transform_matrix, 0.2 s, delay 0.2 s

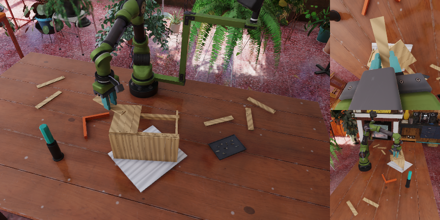R 395 -3 229, 0 1 -100, -94 34 0, 26. Camera 1028 377 887, -70 -17 -70, -25 97 2
matrix: -0.336 -0.942 -0.001 0.395 -0.942 0.336 0.006 -0.003 -0.006 0.003 -1.000 0.229; gripper: 0.026

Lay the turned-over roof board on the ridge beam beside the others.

matrix: -0.830 -0.558 0.002 0.398 -0.558 0.830 0.012 0.082 -0.008 0.008 -1.000 0.219; gripper: 0.020
